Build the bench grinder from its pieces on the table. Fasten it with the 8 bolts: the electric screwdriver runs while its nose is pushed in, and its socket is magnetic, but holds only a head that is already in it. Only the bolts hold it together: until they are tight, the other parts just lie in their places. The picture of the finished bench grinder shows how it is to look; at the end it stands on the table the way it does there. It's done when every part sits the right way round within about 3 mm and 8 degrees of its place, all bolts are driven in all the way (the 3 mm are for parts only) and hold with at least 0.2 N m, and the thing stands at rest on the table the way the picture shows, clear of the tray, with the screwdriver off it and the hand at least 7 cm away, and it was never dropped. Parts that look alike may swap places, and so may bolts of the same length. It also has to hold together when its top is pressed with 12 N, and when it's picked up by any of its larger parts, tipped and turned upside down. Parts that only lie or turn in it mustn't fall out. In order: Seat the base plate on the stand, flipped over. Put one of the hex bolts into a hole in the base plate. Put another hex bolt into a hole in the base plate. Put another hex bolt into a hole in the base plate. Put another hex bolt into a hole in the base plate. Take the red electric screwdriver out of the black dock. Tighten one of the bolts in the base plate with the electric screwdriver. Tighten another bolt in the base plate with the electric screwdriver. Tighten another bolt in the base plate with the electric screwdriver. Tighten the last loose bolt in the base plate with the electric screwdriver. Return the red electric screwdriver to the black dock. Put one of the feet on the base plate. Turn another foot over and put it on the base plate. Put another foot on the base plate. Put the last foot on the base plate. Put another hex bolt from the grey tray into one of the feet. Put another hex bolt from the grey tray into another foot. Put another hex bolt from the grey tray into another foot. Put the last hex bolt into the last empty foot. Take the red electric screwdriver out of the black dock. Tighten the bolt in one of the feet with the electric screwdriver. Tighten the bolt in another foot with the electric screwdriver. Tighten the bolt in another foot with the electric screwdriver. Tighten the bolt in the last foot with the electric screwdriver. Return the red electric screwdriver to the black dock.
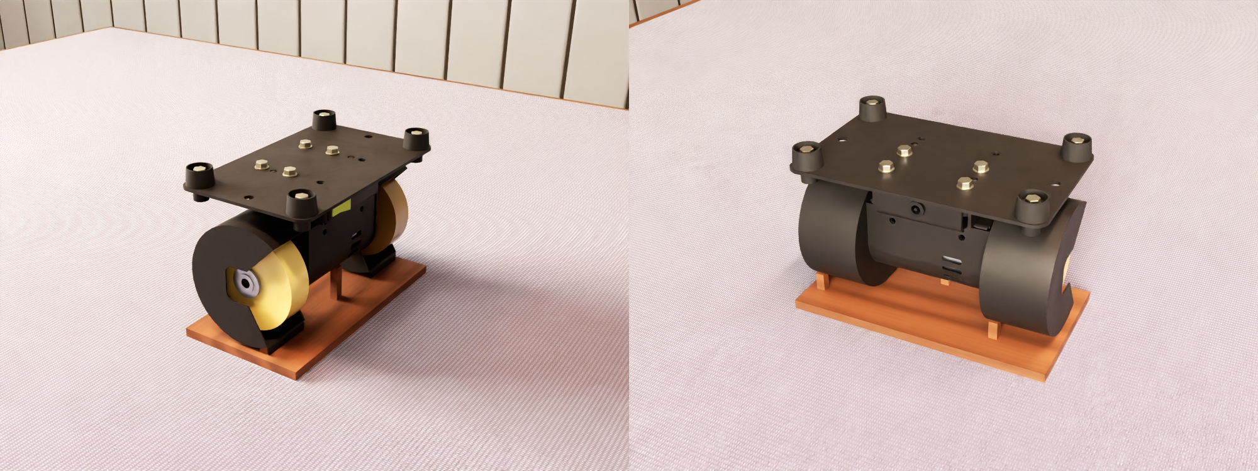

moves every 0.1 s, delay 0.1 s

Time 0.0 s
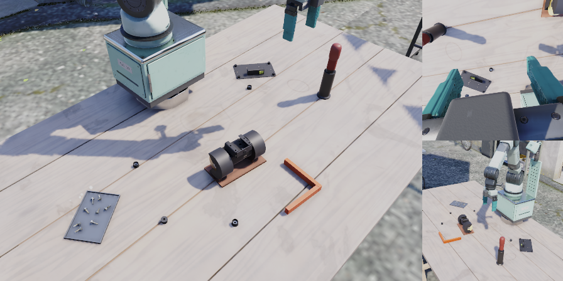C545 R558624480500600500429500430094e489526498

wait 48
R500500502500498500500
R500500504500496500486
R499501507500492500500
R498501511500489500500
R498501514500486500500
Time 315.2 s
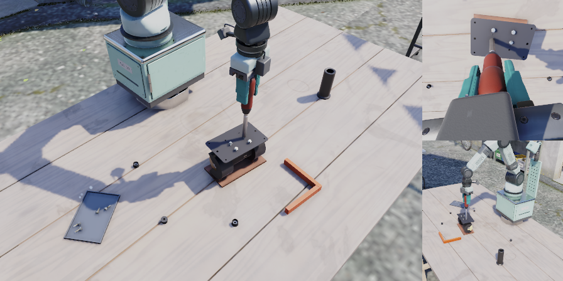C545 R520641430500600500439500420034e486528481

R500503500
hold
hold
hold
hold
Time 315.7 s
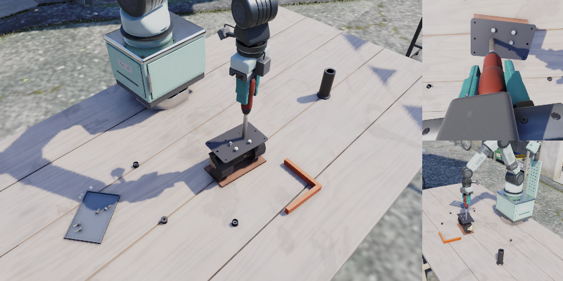C545 R520642430500600500439500420034e486528481

hold
hold
hold
hold
Re485499486
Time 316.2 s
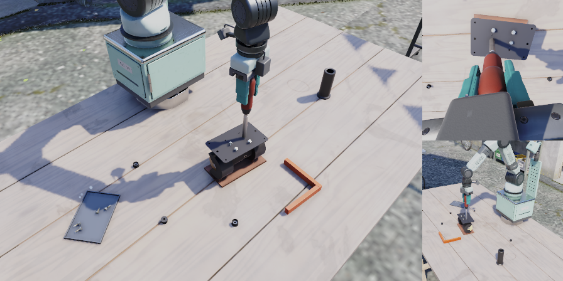C545 R520642430500600500439500420034e486528481

hold
R500501500
hold
R500501500
R500500500
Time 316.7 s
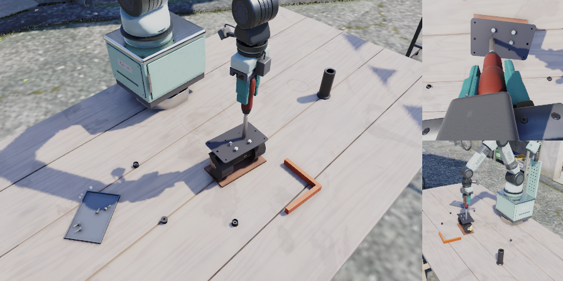C545 R520642430500600500439500420034e482528477

R500499500
hold
hold
R500499500
hold
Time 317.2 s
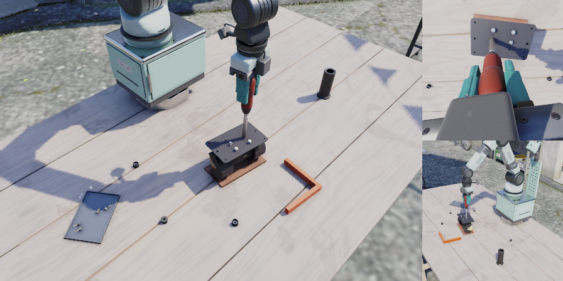C545 R520641430500600500439500420034e482528478

hold
hold
hold
hold
hold
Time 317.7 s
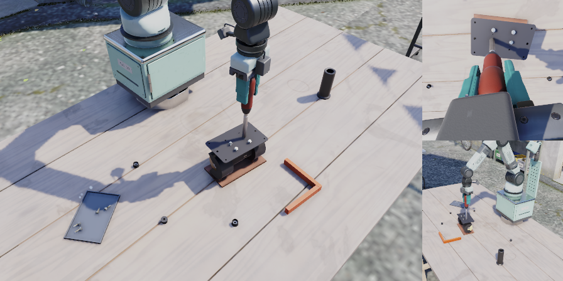C545 R520641430500600500439500420034e482528478

hold
hold
hold
hold
hold
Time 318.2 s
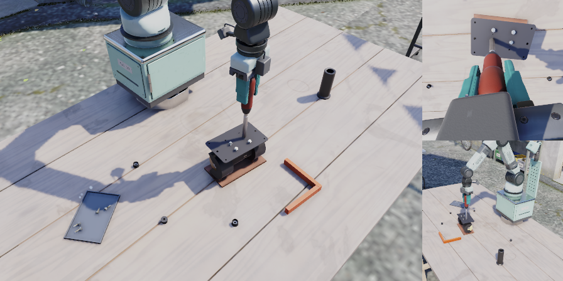C545 R520641430500600500439500420034e482528477

hold
Re496500496
hold
R500500500
hold
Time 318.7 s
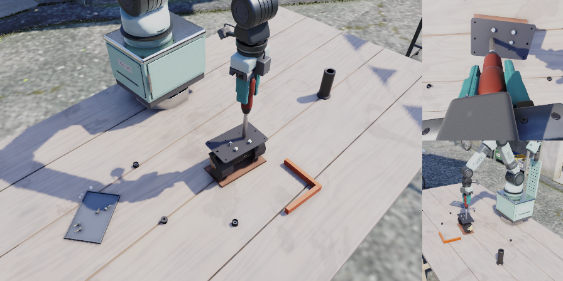C545 R520641430500600500439500420034e481528477

R500501500
R500502500
hold
R500503501
hold
hold
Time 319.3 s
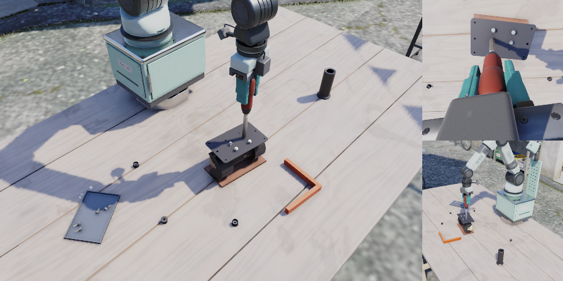C545 R520642430500600500439500420034e481528477

hold
hold
R500503500
hold
hold
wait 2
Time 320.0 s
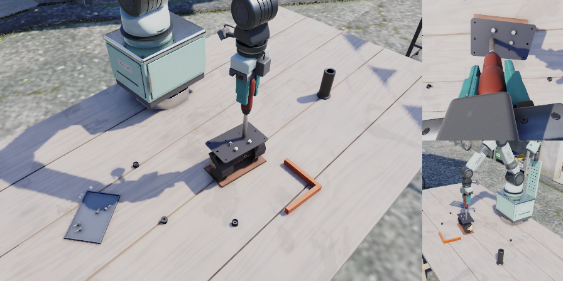C545 R520642430500600500440500420034e481528476

hold
hold
R500503501
hold
hold
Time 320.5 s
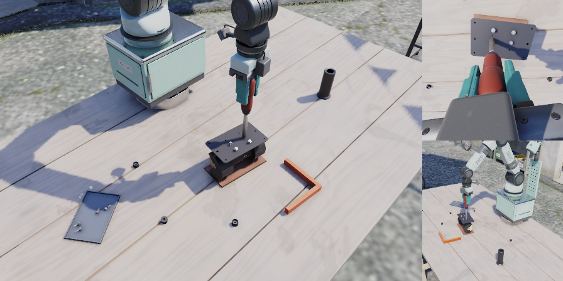C545 R520642430500600500440500420034e481528476

hold
R500503500
hold
hold
hold
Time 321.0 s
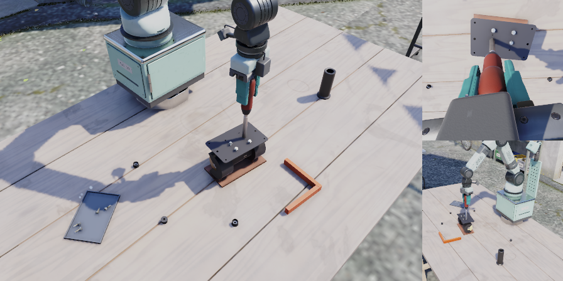C545 R520642430500600500440500420034e481528476

hold
hold
hold
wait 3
R500503501
hold
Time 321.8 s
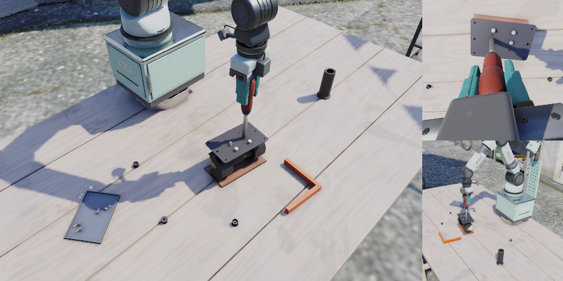C545 R520642430500600500439500420034e481528476

hold
hold
hold
Re496501494
hold
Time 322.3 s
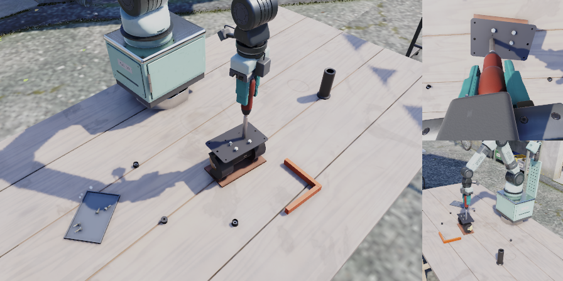C545 R520642430500600500439500420034e481528476

R500502500
R501503500
hold
R501503500
hold
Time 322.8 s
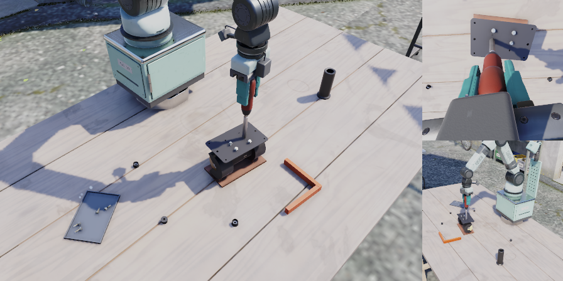C545 R520642430499600500439500420034e481528475

R501503501
hold
R500503501
R500503501
R500503501
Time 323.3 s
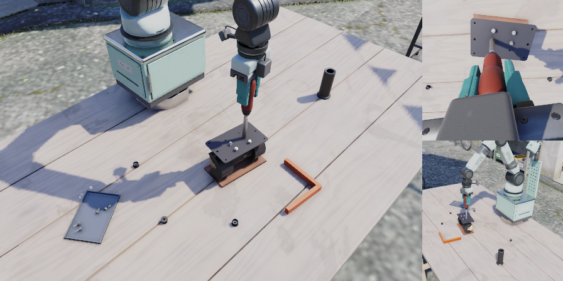C545 R520643430499600500439500420034e481528475

R500503501
R499503500
hold
hold
R500503500
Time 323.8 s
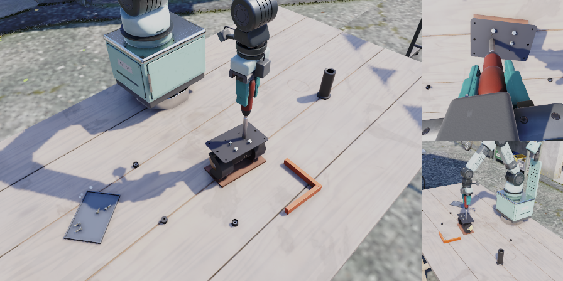C545 R520643430500600500440500420034e480528475

hold
R501503499
hold
R501503500
hold
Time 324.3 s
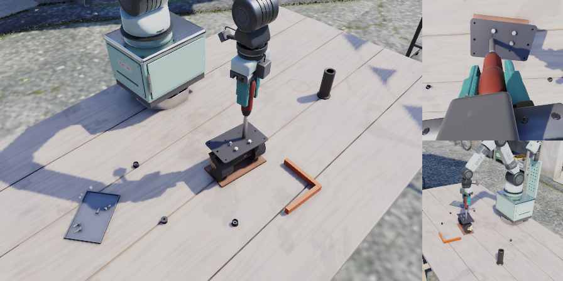C545 R520643430499600501440500420034e481529474

R500504501
hold
R500503501
hold
hold
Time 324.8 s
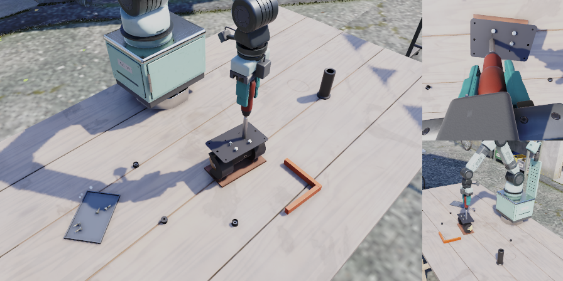C545 R520643430499600500439500420034e481528475

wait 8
R500504500
hold
hold
hold
hold
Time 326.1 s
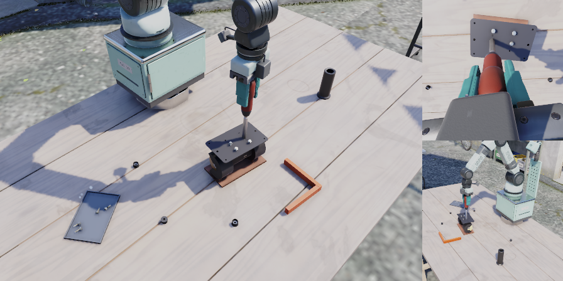C545 R520643430500600500439500420034e481529474

hold
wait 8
Re498501496
hold
hold
R500502501
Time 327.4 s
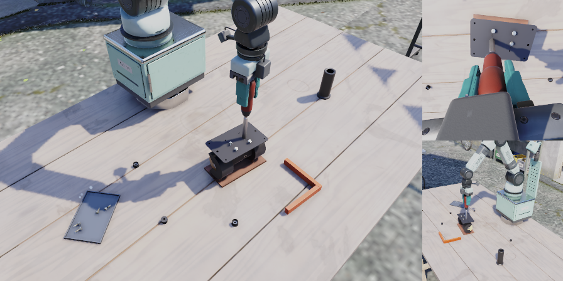C545 R520643430500600500439500420034e480529474

R500498501
R500494501
R498488499500500499500
R494482496
R485486489
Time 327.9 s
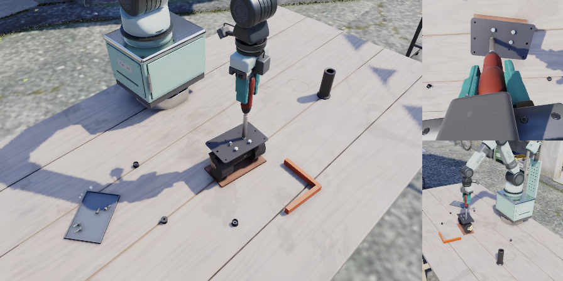C545 R519639430501600500440500420034e477527476

R478495484
R479500486
R486501490
R493501495
R497501498
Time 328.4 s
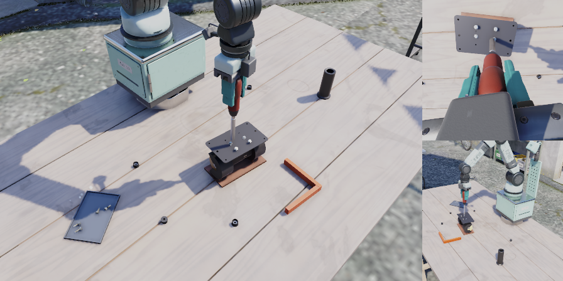C545 R511638424501600500439500420034e474526474

hold
hold
hold
R500499500
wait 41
R499501499
R498502499
hold
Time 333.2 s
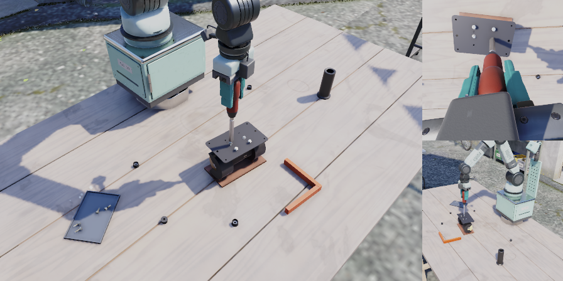C545 R510639423500600500439500420034e474527473

R500501500
R500501500
R500501500
R500501500
R500502500
